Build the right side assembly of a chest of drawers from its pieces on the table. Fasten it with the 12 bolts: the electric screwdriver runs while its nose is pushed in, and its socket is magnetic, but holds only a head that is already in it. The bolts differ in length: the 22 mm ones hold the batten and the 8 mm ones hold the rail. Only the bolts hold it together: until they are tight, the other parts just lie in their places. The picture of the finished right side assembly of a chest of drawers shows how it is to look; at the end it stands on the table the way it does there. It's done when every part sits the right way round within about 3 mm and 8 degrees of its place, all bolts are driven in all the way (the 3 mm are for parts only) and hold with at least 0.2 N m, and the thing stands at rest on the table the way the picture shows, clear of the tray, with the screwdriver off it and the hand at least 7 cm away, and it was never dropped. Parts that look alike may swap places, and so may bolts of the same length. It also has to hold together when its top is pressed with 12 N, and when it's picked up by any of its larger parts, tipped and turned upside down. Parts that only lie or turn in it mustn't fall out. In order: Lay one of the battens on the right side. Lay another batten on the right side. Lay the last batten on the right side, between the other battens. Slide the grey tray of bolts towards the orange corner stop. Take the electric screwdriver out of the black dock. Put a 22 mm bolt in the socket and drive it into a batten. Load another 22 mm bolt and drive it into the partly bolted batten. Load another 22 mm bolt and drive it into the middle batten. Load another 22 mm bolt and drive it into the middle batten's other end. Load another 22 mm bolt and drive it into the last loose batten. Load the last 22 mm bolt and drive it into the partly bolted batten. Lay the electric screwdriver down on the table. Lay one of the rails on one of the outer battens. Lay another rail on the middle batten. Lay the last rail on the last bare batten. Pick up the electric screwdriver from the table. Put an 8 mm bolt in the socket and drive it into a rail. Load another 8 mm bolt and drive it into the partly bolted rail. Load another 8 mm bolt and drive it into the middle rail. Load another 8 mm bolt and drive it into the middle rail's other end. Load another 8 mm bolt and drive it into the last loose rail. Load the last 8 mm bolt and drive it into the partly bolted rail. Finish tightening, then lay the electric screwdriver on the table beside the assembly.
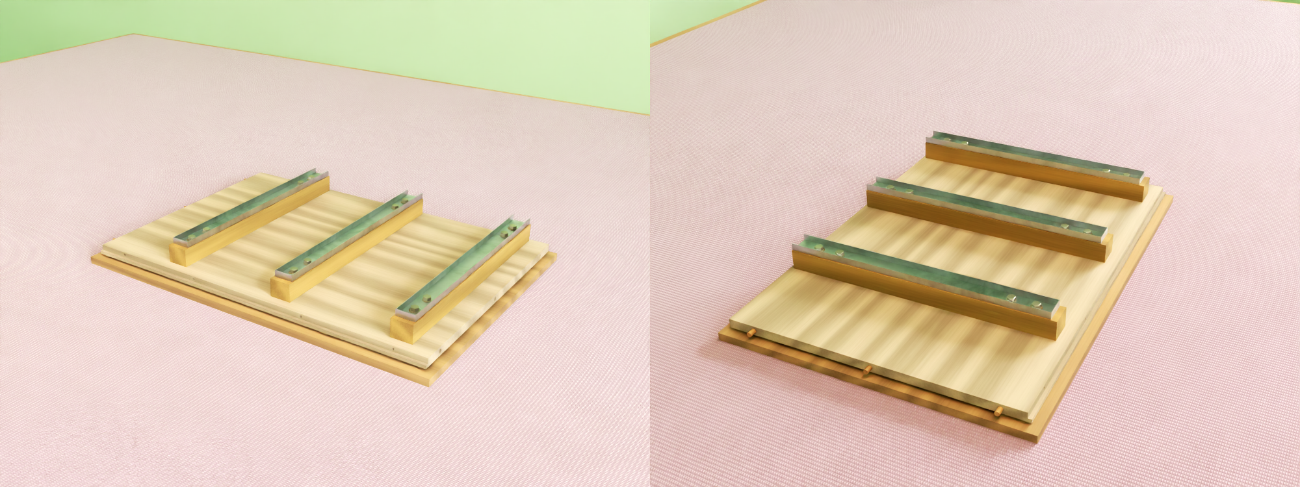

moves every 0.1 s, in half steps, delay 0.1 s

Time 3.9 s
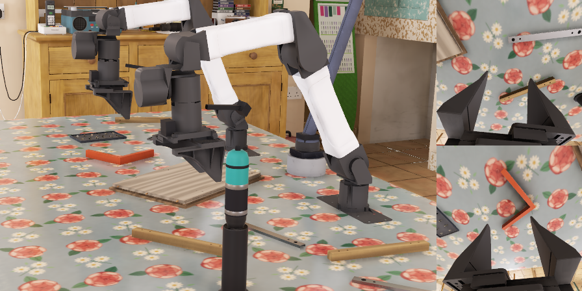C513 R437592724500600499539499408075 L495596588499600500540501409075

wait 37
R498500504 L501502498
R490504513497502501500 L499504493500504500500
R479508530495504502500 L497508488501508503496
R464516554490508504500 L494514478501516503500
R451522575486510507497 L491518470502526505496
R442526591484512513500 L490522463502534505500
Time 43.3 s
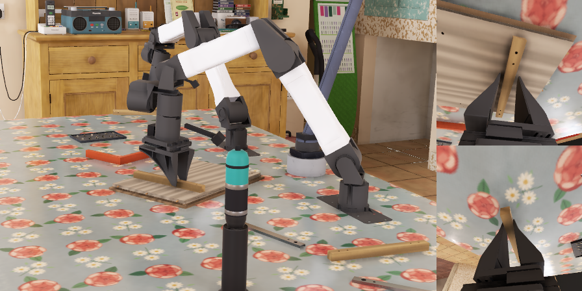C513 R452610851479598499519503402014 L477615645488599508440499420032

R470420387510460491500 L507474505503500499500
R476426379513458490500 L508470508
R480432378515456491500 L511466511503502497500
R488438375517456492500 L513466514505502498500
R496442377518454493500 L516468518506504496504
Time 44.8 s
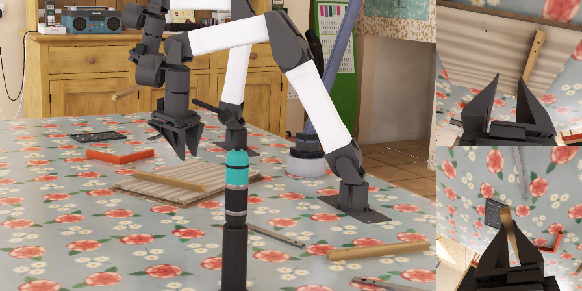C513 R450578784478597511586524455014 L483601656491597521434510426035

R526516402523460512500 L530474543518512494500
R518530392521464518500 L530472541517512496500
R515538389520466524500 L529470539517512496500
R515544387515468530500 L530470537517512496505
R521544389511470535500 L532474537516512494500
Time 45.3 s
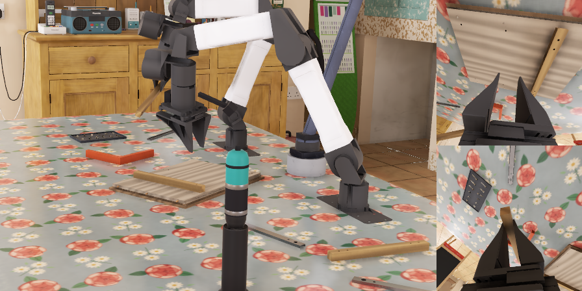C513 R457582762471595514595530489014 L487597663495595530430518431035

R526542392505472539500 L532474537516512494500
R530538400498472540500 L535472536516512494500
R531534407493472543500 L535470536518512494500
R526522413486472542500 L535468535518512494500
R520512417483470540500 L536470537518512494503
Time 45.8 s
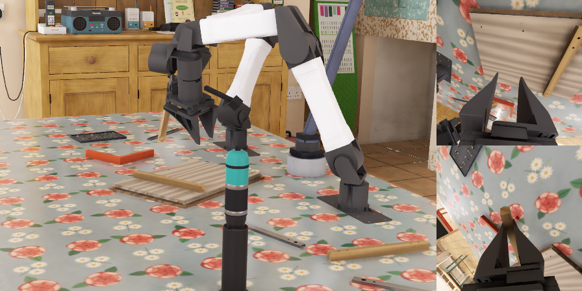C513 R464592741453588507588545518014 L492593669499593538427525437040

R513500419481468540500 L537470535516512494500
R510492420479466539500 L537470535516512494500
R513488419478464536500 L535470530516512494496
R518484416476464536500 L534470527516510494500
R524482417474462535500 L530472526514510493500
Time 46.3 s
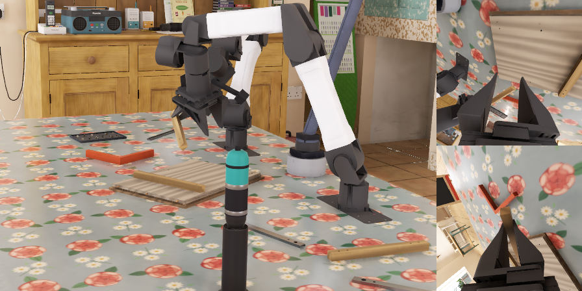C513 R470595726438577486570562534014 L498588675504589545424532444041

R530482419473462532500 L529474523513510495500
R537480424471462531500 L526478520510508496500
R541478428470462531500 L525480517510508496500
R549476432467462527500 L520484515
R553476438466464525500 L516488513508506497504
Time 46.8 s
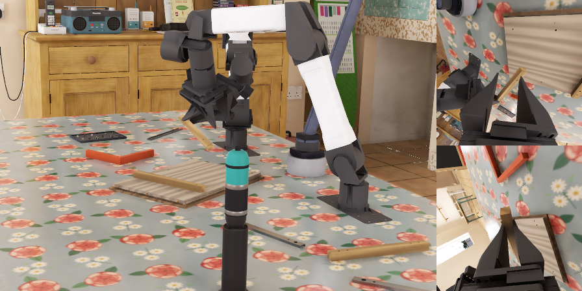C513 R478595713435564459549577542014 L502585679508586550422537449039

R552478444467468521500
R547480455469474517500 L510492507505504498497
R533480468475482513500
R519480480
R507482488486498507500 L506494502
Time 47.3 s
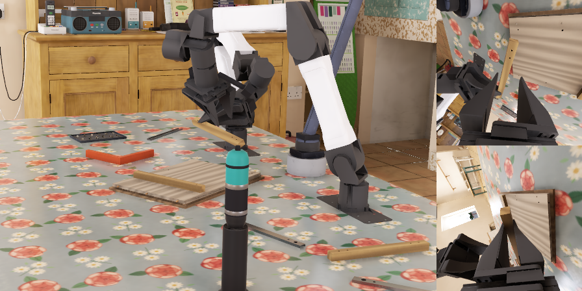C513 R488594704441549436531587539014 L504584680510585552422540451040

hold
R497490497
hold
hold
hold
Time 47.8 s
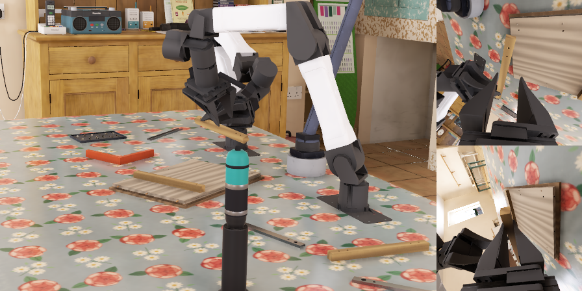C513 R489592702441545432528589535014 L504584680511584552422540451040

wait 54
L505498504
L507502509503500499500
L509508515
L511518524504498500500
L510524533506496501495
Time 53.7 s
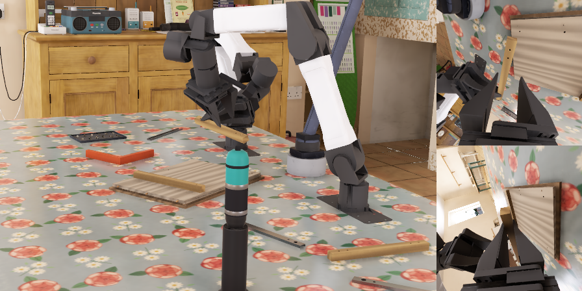C513 R489592702441545432528589535014 L505584681512585552422541452040

L508530538
L503530538506496502496
L499528532
L498522525504496502500
L495514517
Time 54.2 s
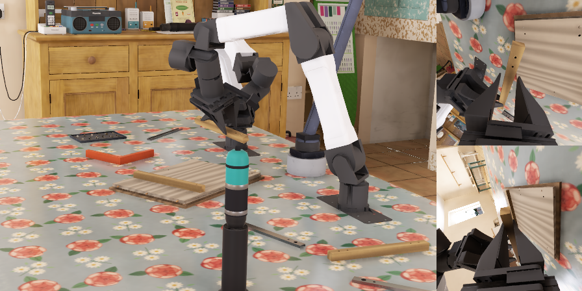C513 R489592702441545432528589535014 L508591686513584553423542452031

L493508512
hold
hold
hold
hold
hold
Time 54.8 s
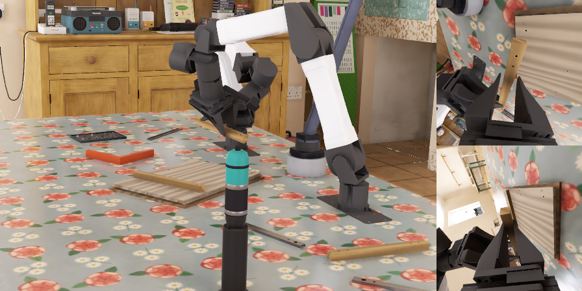C513 R489592702441545432528589535014 L507592687511584554423541452031

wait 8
L501504503
L501508503
L502510505
L500508504
hold
hold
hold
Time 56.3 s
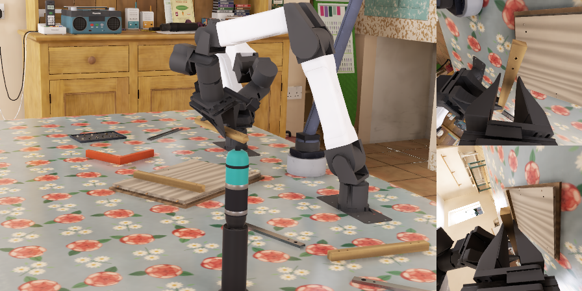C513 R489592702441545432528589535014 L507593687511584554423542452031

hold
hold
hold
L499502502500498500469
hold
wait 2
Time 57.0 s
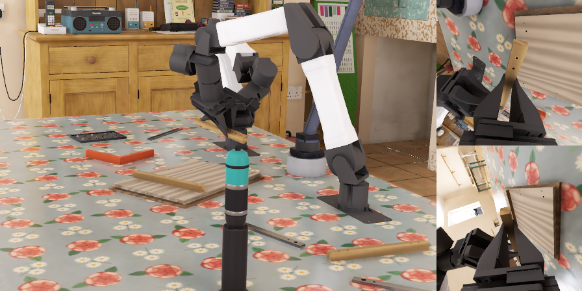C513 R489592702441545433528589535014 L507593688511583554423542452016

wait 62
R498494499497500501526
hold
hold
hold
hold
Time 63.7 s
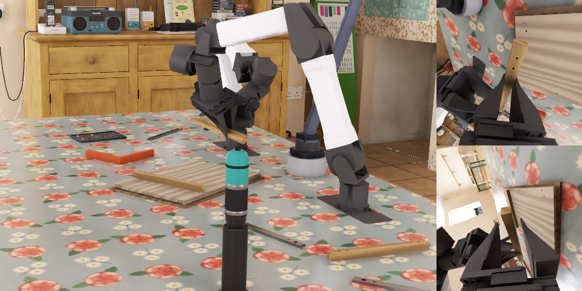C513 R489592702441544432528590534040 L507593688511583554423542452016

R504496506 L498502499
R512494518502502501500
R521484533503504499500 L497502497
R525474550505508498500
R508470562511518494500
R487468573520526489500
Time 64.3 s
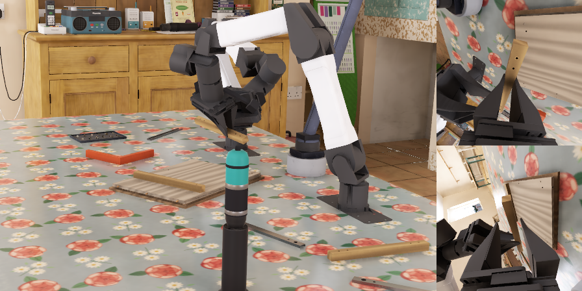C513 R495588703445544429529590534040 L507593687511583554423542451016

R462468579529534484500 L500502500
R448466580533536479500 L501502503497498501500
R450470581532536470500 L501504503495496502500
R458472578530534465500 L499508502491494505500
R467474567519534465500 L498512499489490506500
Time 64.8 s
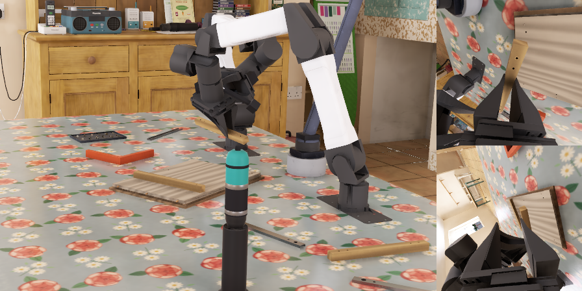C513 R488579714437557447546582533040 L508593688511584553423541451016

R475476553510536467500 L496518498485486509500
R477474538501538472500 L494522498481484509500
R477470527493542475500 L493526497477480512500
R474468520487544479500 L490526498477478514500
R470468515483544480500 L491524496479476515500
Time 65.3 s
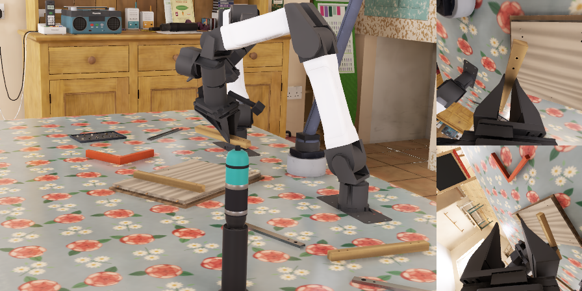C513 R481571722436568464566572519040 L509597688506589545425534444016

R468470515479546482500 L487524495478476517500
R466470514478546484500 L484522496480474517500
R464468513478546486500 L482522497479474519500
R464468513476546485500 L482520497481474520500
R462470512475546487500 L482518497482474521500
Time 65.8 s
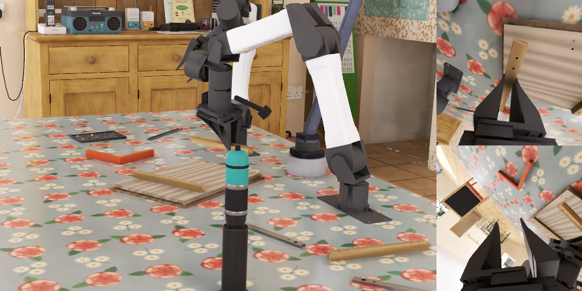C513 R473564725432569476573568489040 L509602687495594533429520432016

R464478509475544487500 L482516497484474522500
R463502500479542482500 L484518497488476519500
R461528490482540477500 L485520500490480518500
R458562482485540470500 L488522502492482514500
R458586476484538465500 L492524503
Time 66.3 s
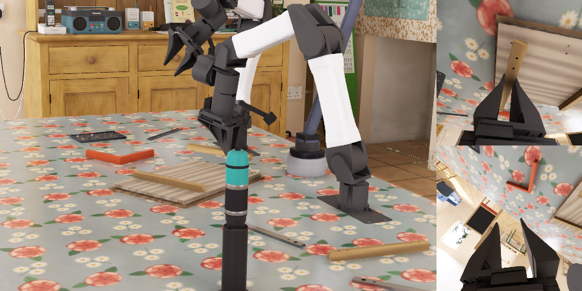C513 R465563728433573489570559461040 L508606686484596523436507423016

R457602478485536463500 L495524507496490509500
R460610481484536461500 L497522507
R463610484482536462500 L496520509
R467606486480534465500 L493520510
R476588485481528472500 L494516508501496503500
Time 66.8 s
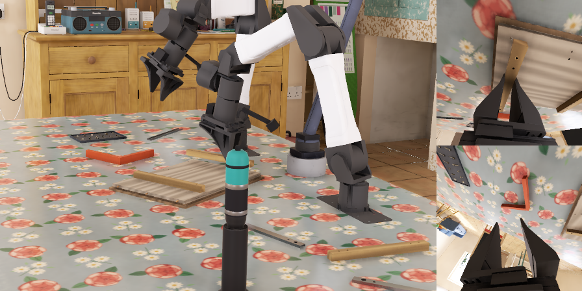C513 R457582728450587502570542441040 L509610687480596520439503421016

R481564483483522480500 L494512508
R487538484486514487500
hold
hold
hold
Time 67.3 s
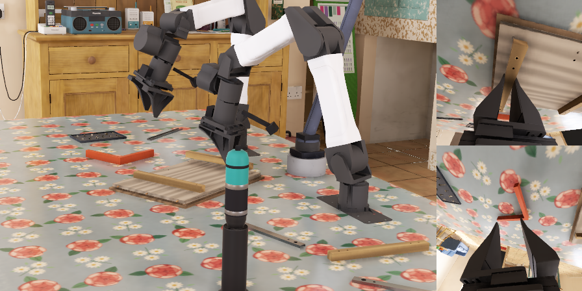C513 R454591727460592502566530431040 L508612688479596520439503421016

hold
L499504502
hold
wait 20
L497506501
L499512502
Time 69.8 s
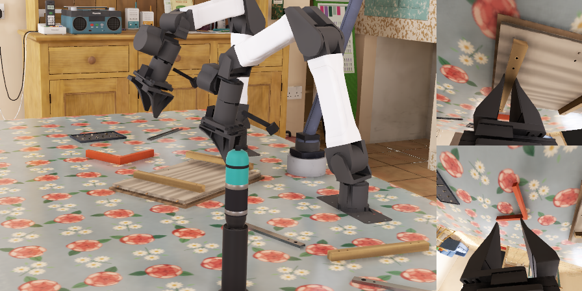C513 R454592727461592501566529431040 L509612688479596520439503421016

L499516502
L499514502
L497510503
hold
hold
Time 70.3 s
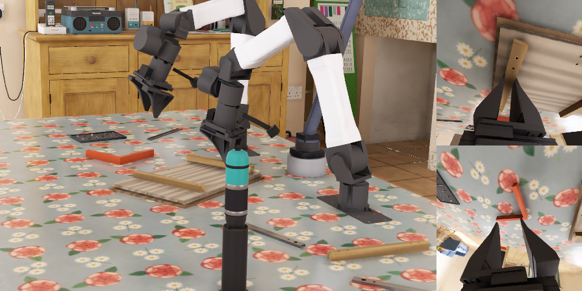C513 R454592727461592501566529431040 L509614688480596520439503421016

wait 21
L497506501
L497510501
L497512501
L497512503
L499510502
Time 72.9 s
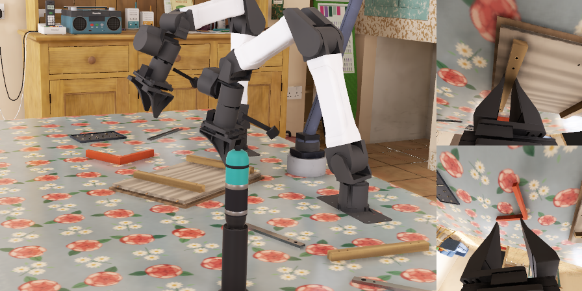C513 R454592727461592501566529431040 L509615688479596520439504421016

L503508497498498499500
L504510495496498498500
hold
L502508496
L498506499498498499500
L497504501500498500500
hold
L497504501
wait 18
L499504502500498500516
hold
hold
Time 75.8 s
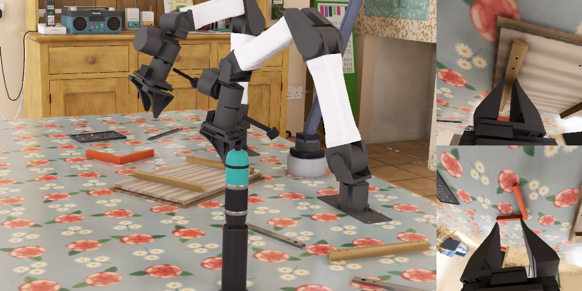C513 R454592727461592501566529431040 L509615688479596520440503420016

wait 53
L497498501
L496486498
L494470493
L493454486
L488448467501496498505
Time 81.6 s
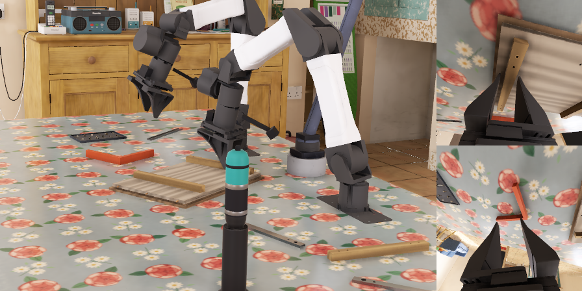C513 R454592727461592501566529431040 L508614688479596520440503420032

L476458438499492497500
L467474410496490494500
L456486388495488496500
L452494377495488496500
L453496371497486497500
